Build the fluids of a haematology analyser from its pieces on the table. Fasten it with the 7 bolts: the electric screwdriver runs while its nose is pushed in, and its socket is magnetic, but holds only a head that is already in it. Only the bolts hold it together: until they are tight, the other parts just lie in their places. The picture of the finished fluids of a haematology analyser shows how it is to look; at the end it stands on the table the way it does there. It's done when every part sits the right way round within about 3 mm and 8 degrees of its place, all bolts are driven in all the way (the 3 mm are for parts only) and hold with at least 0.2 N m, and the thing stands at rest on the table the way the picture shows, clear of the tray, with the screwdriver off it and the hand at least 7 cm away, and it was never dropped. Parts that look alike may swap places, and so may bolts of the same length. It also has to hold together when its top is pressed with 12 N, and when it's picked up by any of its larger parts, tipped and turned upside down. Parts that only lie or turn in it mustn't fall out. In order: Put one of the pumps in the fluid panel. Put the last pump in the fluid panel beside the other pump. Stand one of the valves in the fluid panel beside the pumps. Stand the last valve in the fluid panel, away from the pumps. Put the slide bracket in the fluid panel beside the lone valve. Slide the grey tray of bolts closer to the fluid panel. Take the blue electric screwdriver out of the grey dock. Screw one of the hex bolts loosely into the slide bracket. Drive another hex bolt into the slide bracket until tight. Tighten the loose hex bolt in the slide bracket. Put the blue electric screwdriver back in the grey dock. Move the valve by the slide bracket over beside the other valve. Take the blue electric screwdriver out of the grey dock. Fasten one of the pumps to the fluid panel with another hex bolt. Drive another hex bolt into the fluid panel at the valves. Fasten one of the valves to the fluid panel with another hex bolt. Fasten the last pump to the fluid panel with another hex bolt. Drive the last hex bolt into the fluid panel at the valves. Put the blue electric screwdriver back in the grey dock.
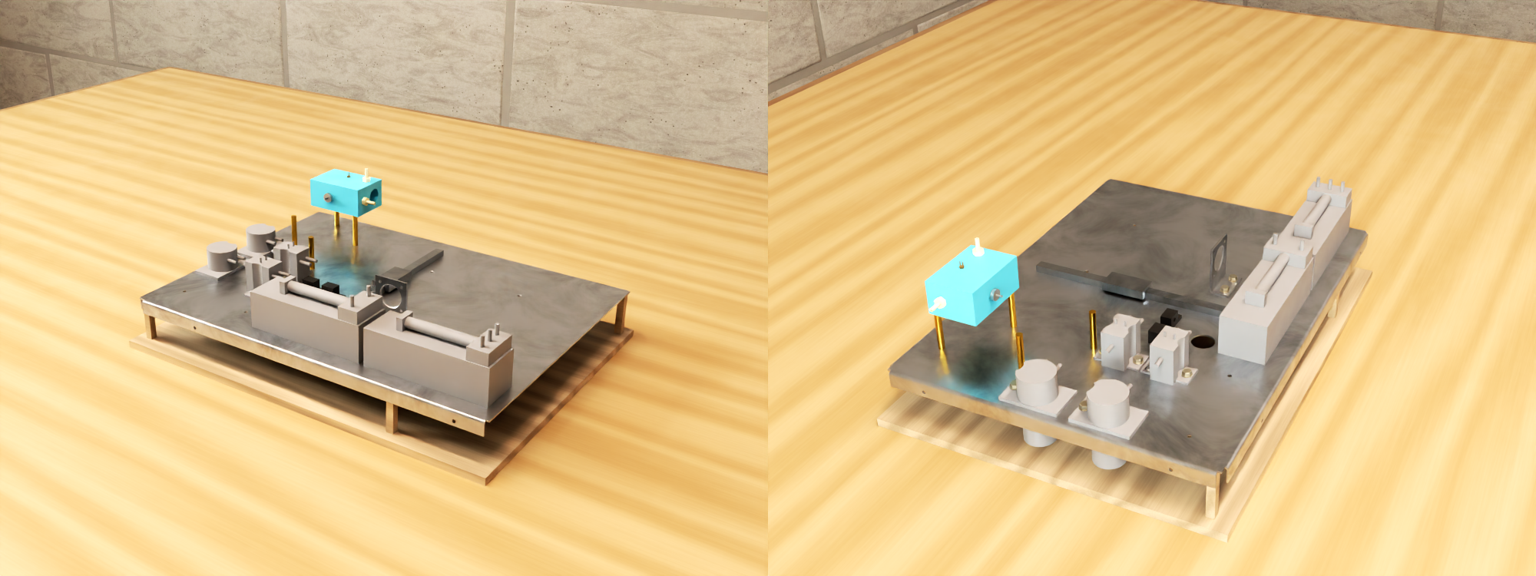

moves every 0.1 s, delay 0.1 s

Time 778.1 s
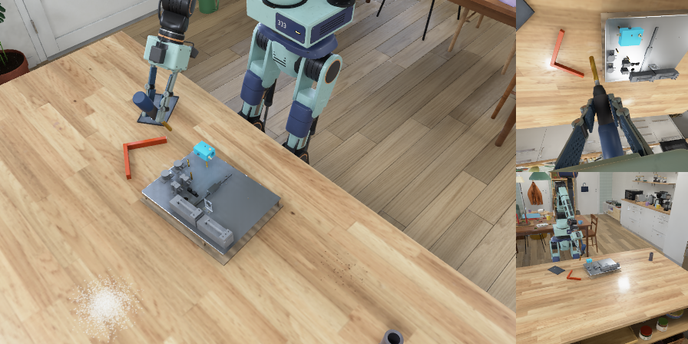C548 R429695472469585458584503446029e483566546

R466510534513523496500
R466511535513522496500
R467512535512522496500
R468514533511522496500
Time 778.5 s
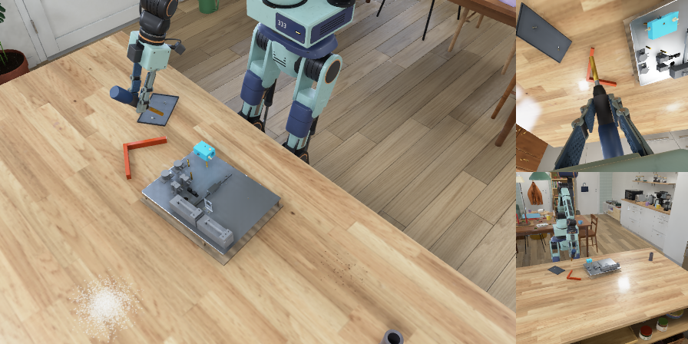C548 R414700487467593486562511422029e481571539

R468516533511522496500
R469516533511521495500e476526487
R468518534510522495500
R468520532510522495500
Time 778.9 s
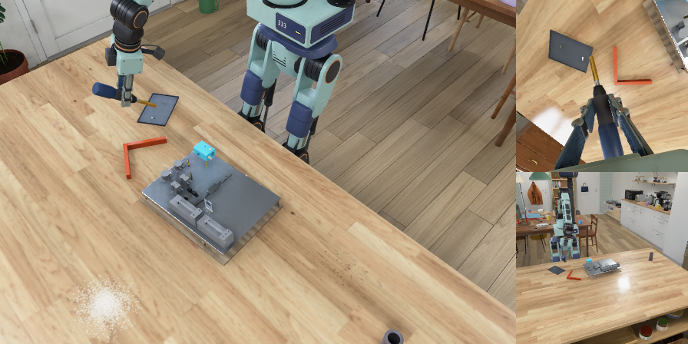C548 R400707502475596513534521408029e471583533

R471522530510522494500
R472523529510523494500
R474526525510522494500
R477529521510521494500
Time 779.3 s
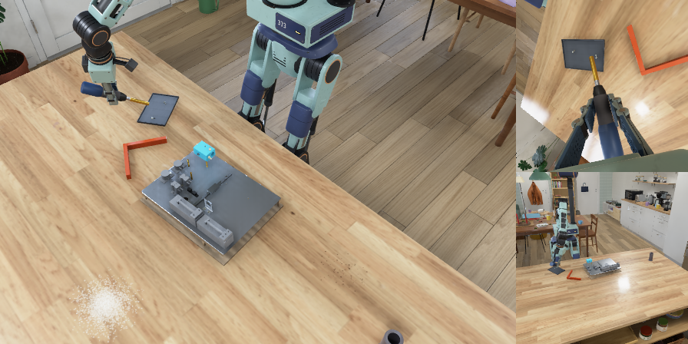C548 R388718514493594534504534406029e456606529

R484530514507515496500
R491527507504508499500
R497519501
R499513499
